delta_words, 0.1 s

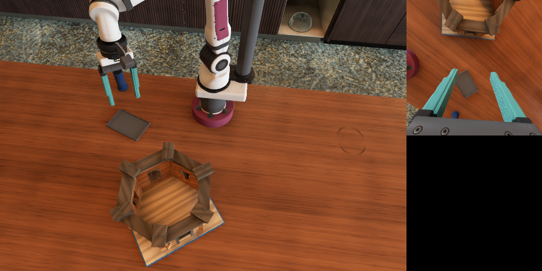R -219 612 511, -2 98 -21, -87 -12 -47, 62. Camera 936, 0 85 53, 100 0 0

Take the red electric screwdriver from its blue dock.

R left 27 up 6 away 47 tipnear 4 cw 4 tipright 2
